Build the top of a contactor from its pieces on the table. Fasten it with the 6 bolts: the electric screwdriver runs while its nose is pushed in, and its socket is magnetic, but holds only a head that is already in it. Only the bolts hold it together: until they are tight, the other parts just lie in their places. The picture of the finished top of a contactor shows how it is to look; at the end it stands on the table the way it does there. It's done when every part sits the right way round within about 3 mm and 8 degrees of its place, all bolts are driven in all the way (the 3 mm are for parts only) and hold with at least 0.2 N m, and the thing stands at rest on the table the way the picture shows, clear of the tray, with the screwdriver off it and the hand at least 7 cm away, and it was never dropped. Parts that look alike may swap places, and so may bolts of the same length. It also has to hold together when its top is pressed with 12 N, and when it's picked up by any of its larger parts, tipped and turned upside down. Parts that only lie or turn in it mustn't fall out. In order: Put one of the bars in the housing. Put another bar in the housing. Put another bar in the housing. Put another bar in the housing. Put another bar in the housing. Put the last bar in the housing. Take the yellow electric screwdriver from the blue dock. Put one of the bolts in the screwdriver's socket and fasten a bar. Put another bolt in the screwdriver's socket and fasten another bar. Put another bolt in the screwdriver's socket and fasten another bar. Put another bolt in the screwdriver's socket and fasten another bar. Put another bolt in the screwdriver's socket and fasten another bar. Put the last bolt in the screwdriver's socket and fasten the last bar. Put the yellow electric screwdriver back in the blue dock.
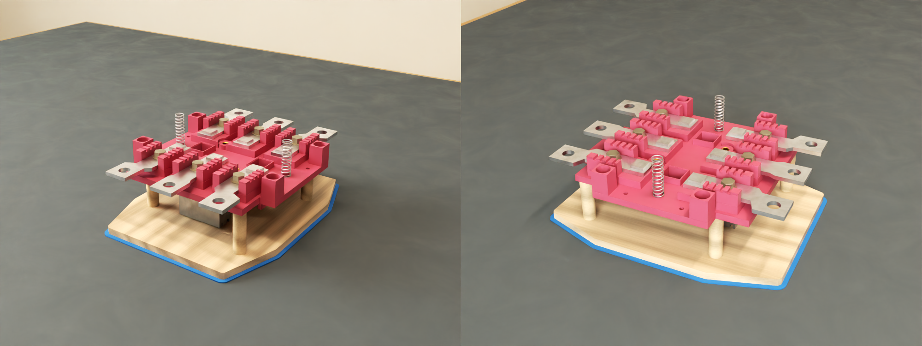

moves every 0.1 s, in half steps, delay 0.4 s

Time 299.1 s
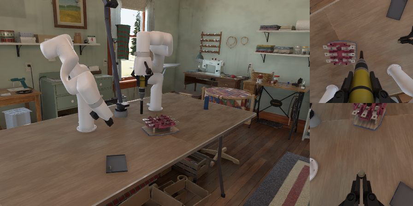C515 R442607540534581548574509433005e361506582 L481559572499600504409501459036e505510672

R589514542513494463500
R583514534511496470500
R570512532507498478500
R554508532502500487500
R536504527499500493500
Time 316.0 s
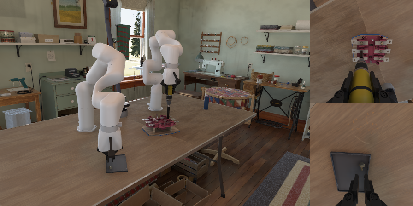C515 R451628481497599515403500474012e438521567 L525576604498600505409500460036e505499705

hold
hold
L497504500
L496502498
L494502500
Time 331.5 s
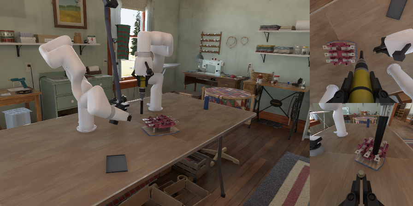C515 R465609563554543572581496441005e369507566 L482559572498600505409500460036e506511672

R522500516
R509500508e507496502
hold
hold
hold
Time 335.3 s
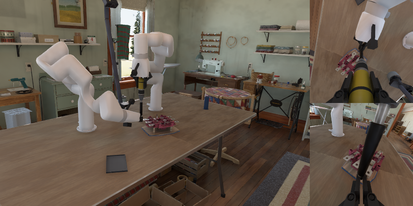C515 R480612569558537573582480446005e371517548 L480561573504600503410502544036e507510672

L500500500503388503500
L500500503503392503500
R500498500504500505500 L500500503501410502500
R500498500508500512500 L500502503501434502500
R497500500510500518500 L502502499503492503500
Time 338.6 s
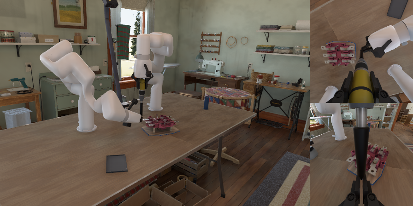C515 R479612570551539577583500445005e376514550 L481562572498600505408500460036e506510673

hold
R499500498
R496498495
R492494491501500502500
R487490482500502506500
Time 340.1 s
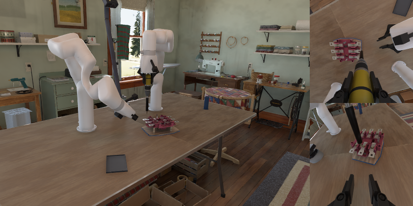C515 R470604561543565563567524430036e377502575 L492555584498600505408500460036e507505683

R465462496471546546500 L563524572
R465460496468548546500 L558546564
R466460495467548542500 L546562550
R468462493468546536500 L534572536
R472468495473538526500 L521562521500498500500
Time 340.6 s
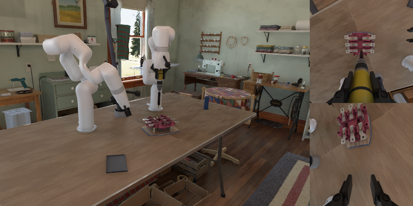C515 R461596559525590536525529408040e362505590 L510553604498600505408500460036e503499705

R479474497479526518500 L512546511
R487482498488514510500 L507526505500500500500
R496492498494506505500
L500500500
hold
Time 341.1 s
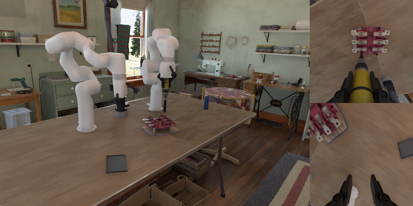C515 R453587557503600503480504402040e358508605 L520569614498600505409500459036e500499715

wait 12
L498500501
L500504503
L500508503
L500508500
L500508500
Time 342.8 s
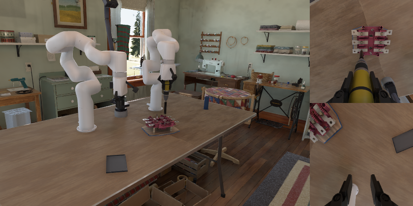C515 R452586557500600499476499403040e358508606 L520571615498600505409500459036e500499716

L500508500
L500508500
hold
L500504500
L502502499
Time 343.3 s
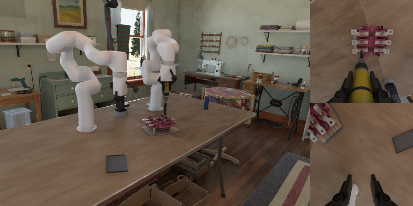C515 R452586557500600499476499403040e358508606 L520574615498600505409500459036e499499716

L502502496
L503502495
L503502495
hold
L500496500
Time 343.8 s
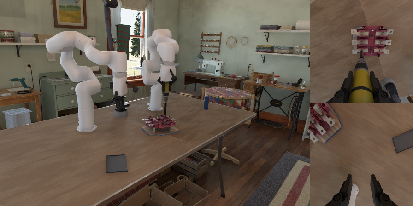C515 R452586557500600499476499403040e358508606 L520574615498600505409500459036e500499715

L498498504
L495500507
L497502508
L497502505
hold
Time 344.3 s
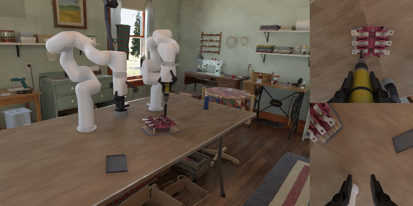C515 R452586557500600499476499403040e358508606 L521574614498600505409500459036e500499714

L500502500
L502502496
L502504496
hold
L500500500
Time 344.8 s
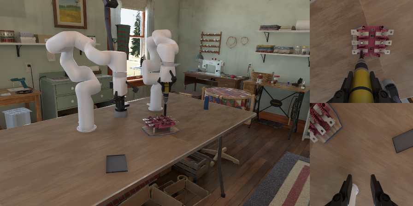C515 R452586557500600499476499403040e358508606 L520575615498600504409500459036e499499716

hold
hold
hold
hold
hold
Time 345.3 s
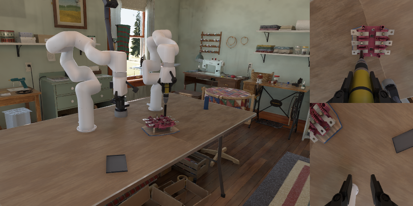C515 R452586557500600499476499403040e358508606 L520576615498600505409500459036e500499715

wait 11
L500500500
hold
L501502502
L504502502
L504504502
L500504500
L497504500
L496502498
L494502500
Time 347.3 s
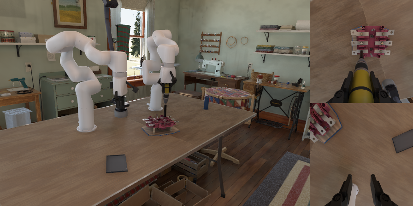C515 R452586557500600499476499403040e358508606 L520577615498600504409500460036e500499715

hold
L497500503
L503500503
hold
L505500503
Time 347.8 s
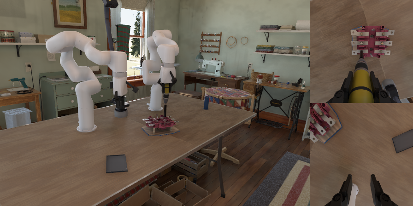C515 R452586557500600499476499403040e358508606 L520577614498600505409500459036e500499715

hold
L501500502
L499500498
hold
hold
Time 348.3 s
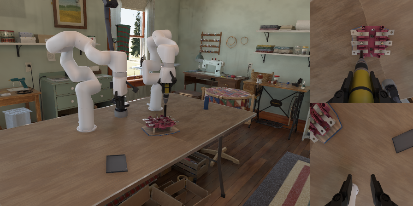C515 R452586557500600499476499403040e358508606 L520577615498600504409500460036e500499716

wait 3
L500504500
L500508500
L500512500
L498514501
hold
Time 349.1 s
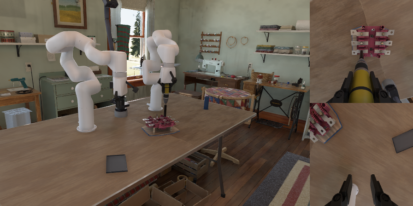C515 R452586557500600499476499403040e358508606 L520577615498600504409500459036e500499715

L500512503
L500512503
hold
L500512503
L500512503
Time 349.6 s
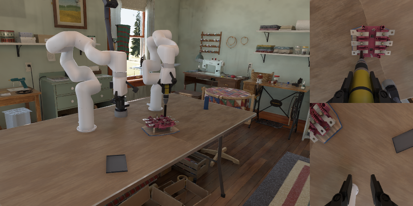C515 R452586557500600499476499403040e358508606 L520577614498600505409500459036e500499715

hold
L500512503
L500512503
hold
L500512503
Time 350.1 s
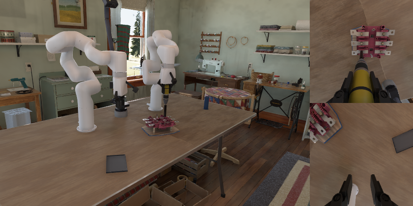C515 R452586557500600499476499403040e358508606 L520578614498600505409500459036e500499715

hold
L500512503
L500512503
hold
L498512501
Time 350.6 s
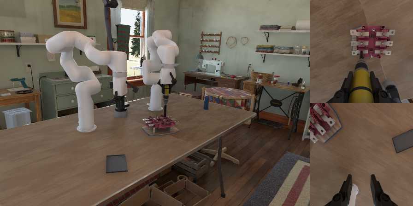C515 R452586557500600499476499403040e358508606 L520578614498600505409500459036e500499715

L498514501
hold
L500512503
hold
hold
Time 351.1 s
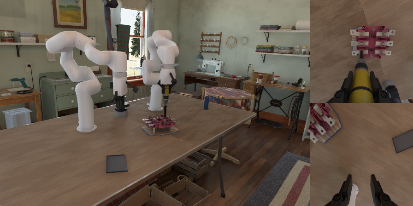C515 R452586557500600499476499403040e358508606 L520579615498600504409500459036e500499715

hold
hold
hold
hold
hold
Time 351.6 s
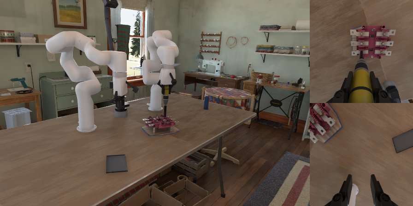C515 R452586557500600499476499403040e358508606 L520579614498600505409500459036e500499715

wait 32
L500506503
L500502503
L500496503
L502486506
L507474508
L517458517
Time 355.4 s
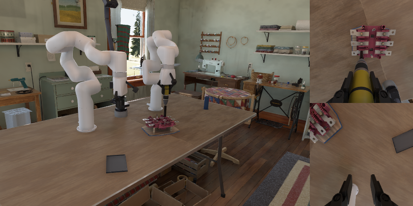C515 R452586557500600499476499403040e358508606 L520579614498600505409500459036e500499715

L532448531
L541448547
L554446559
L562452568
L567462574
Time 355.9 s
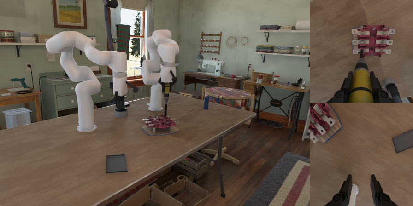C515 R452586557500600499476499403040e358508606 L522574617498600505409500459036e499499717

L568468576
L571470579
L567474577
L567476577
L570476580
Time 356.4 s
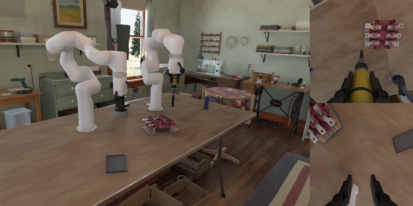C515 R452586557500600499476500403040e358508606 L536562632498600505409500460036e494501727

L572474580
L568476578
L570482580
L570486580
L568486576
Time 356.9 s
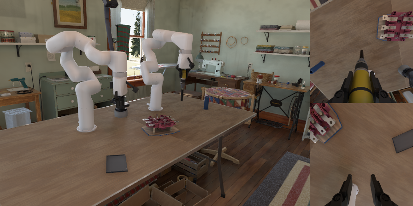C515 R452586557500600499476499403040e358508606 L554556653498600505409500459036e491503734

L570488577
L574490579
L572494580
L574494582
L572498580
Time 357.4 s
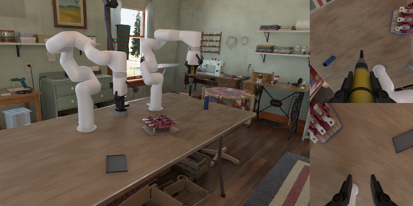C515 R452586557500600499476499403040e358508606 L572552674498600505409500459036e490504735

L572500580
L570504577
L571508579
L567516577
L566522575
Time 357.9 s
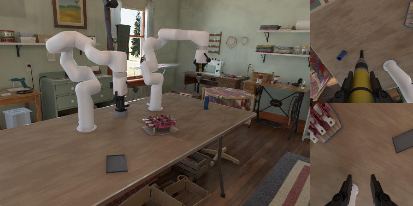C515 R452586557500600499476499403040e358508606 L591551696497600505409500459036e495502731

L555530563
L549538553
L537538539
L521530524
L509518511
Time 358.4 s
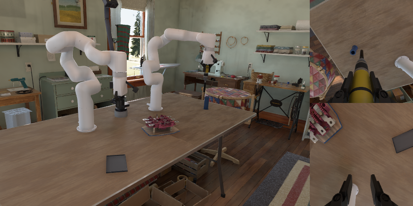C515 R452586557500600499476499403040e358508606 L609554716497600505409500459036e505500723

hold
hold
hold
hold
hold
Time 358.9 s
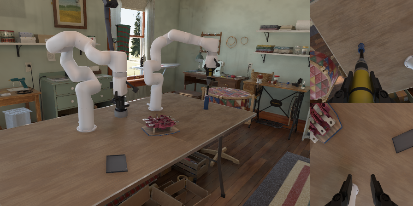C515 R452586557500600499476499403040e358508606 L617563725498600505409500459036e512499718

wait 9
L500500500
L501504502
L500508503
L500508506
L501508504
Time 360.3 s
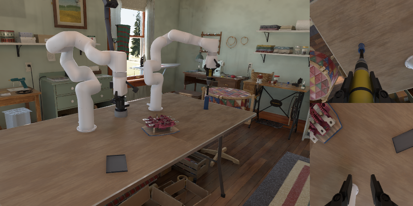C515 R452586557500600499476499403040e358508606 L617563725498600505409500459036e512499718

L501506502
L500508500
L500508500
L498508501
L500508500
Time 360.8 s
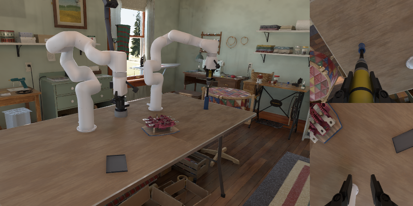C515 R452586557500600499476499403040e358508606 L618565726498600505409500459036e512499718

L501506502
L500506500
hold
L500500500
hold
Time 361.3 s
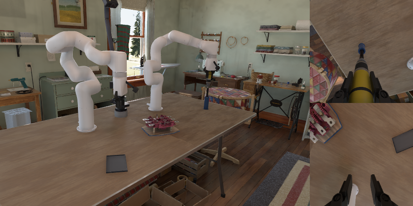C515 R452586557500600499476499403040e358508606 L618568726498600505409500459036e512499718

L500498500
hold
hold
L500500500
L500508500
L500520500
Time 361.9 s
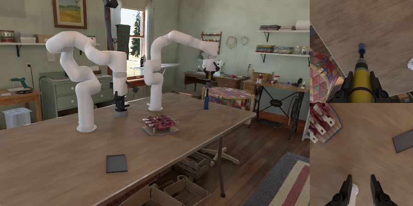C515 R452586557500600499476499403040e358508606 L617569726498600505409500459036e512499718

L500536500
L500546500
L500552500
L500548500
L498550501
L498548501
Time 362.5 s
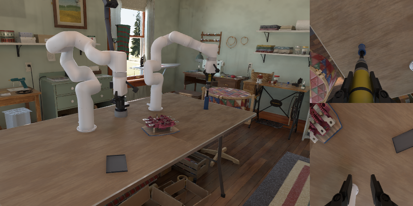C515 R452586557500600499476499403040e358508606 L618575726498600505409500459036e513499718

L500536500
L502522499
hold
L500500500
L500498500
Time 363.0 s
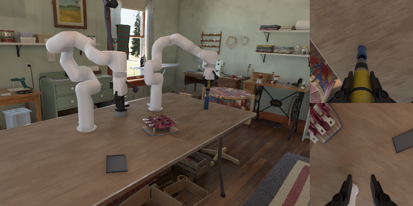C515 R452586557500600499476499403040e358508606 L617588726498600505409500460036e516500716

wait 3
L499500498
L500502500
L500506500
L500508500
L500498500
hold
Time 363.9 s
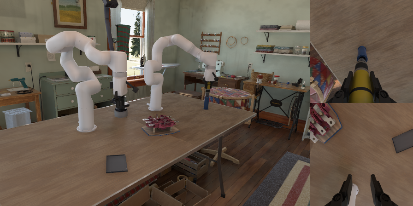C515 R452586557500600499476499403040e358508606 L617591726498600505409500459036e516500715

hold
L500498500
hold
hold
hold
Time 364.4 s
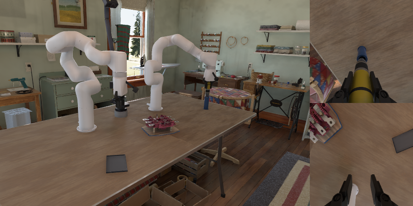C515 R452586557500600499476499403040e358508606 L617591726498600505409500459036e517500715

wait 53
L499498498
hold
L499496496
L499496496
L499498496
L499502498
L500504500
L500504500
